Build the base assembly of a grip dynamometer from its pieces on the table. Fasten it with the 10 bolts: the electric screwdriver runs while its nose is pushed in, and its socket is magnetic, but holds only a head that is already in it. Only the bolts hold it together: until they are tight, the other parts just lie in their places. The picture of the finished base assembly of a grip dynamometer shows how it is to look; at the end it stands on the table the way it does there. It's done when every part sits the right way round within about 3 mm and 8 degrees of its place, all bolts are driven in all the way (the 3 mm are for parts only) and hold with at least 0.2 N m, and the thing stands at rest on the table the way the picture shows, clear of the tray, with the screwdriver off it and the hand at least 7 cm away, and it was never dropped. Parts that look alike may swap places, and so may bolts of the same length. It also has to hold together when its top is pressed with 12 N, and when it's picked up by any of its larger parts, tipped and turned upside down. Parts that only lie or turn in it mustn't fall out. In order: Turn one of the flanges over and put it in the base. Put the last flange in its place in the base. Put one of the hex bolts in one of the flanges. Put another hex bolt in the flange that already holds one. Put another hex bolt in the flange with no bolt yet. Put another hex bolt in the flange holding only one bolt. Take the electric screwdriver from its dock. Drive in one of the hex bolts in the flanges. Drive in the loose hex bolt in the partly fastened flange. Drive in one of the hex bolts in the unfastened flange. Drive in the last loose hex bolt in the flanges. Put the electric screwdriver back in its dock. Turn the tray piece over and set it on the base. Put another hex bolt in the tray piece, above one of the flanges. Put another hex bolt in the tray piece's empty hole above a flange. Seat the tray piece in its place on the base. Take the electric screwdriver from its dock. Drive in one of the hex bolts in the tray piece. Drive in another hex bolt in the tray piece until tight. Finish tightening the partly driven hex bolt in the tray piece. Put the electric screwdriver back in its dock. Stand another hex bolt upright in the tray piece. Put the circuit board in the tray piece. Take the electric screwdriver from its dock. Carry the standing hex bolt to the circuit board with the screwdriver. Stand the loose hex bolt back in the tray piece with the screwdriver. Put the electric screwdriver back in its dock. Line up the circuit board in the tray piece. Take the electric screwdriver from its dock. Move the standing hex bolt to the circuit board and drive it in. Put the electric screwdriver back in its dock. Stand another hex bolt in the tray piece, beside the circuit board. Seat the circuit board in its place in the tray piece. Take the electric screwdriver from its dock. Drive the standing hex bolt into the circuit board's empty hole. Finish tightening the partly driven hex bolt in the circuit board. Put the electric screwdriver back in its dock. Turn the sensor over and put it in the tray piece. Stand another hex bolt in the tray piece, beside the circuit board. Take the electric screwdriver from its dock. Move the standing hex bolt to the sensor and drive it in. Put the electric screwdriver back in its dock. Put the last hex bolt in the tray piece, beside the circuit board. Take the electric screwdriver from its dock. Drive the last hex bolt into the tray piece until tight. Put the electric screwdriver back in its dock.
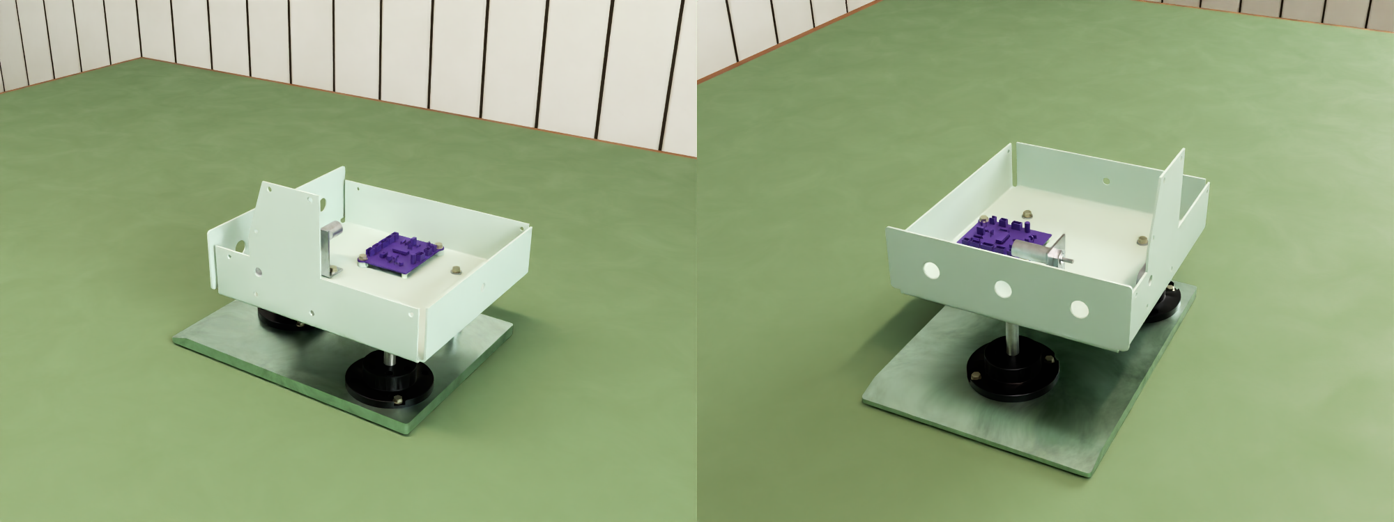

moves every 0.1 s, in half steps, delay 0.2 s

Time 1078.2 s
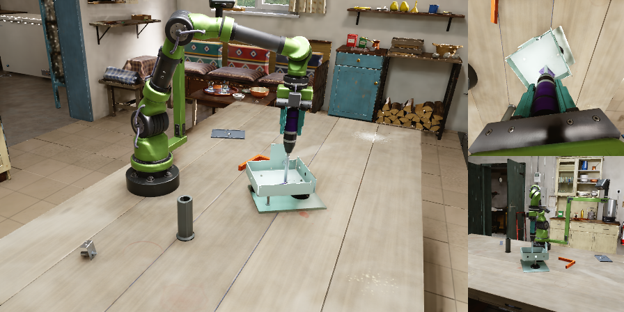C524 R545596502500600498599500486038e468528505

R500492500
R500490500
R500490500
R500490500
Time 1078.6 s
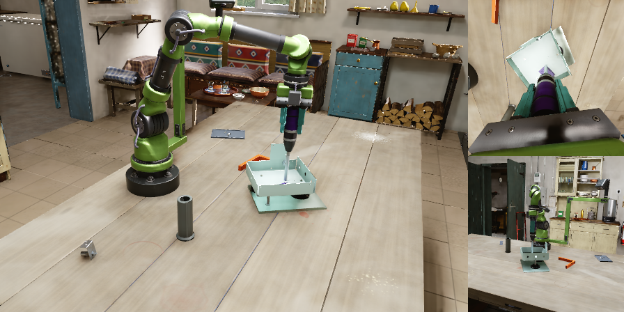C524 R545595502500600498599500486038e468528505

R500488500
R500486500
R499488498
hold
